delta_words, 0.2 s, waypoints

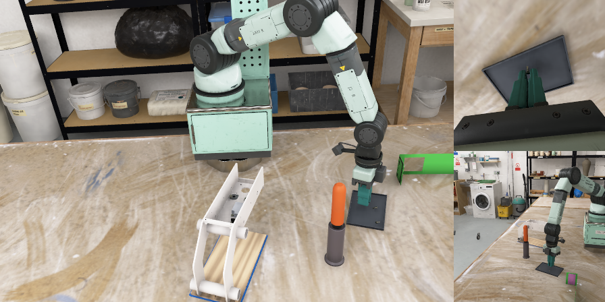R 319 785 941, 2 100 -1, 54 0 84, 6. Camera 1579, -4 54 84, 100 8 0

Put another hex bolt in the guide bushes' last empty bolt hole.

R right 1 up 2 away 4 cw 7 close 6
